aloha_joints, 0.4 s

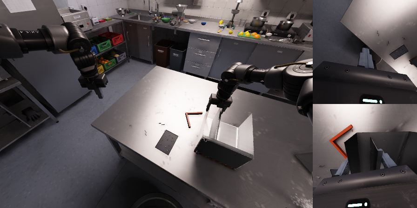R joints 94 31 -125 67 -60 15 -36, 620 -375 912, 1 -1 -100, -27 -96 0, 76. L joints 112 29 -120 84 -73 21 -37, 592 289 1071, -1 0 -100, 0 -100 0, 0. Torso joints 803. Base. Camera 132 -1 1499, 68 0 -73, -1 -100 0
[1.959, 0.506, -2.092, 1.471, -1.280, 0.373, -0.640, 0.00, 1.649, 0.547, -2.186, 1.166, -1.052, 0.269, -0.629, 0.69, 0.803, 0.000, 0.000, 0.000]

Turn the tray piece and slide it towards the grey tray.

[1.960, 0.508, -2.091, 1.477, -1.280, 0.371, -0.637, 0.00, 1.683, 0.568, -2.182, 1.402, -1.045, 0.182, -0.708, 0.46, 0.803, 0.000, 0.000, 0.000]
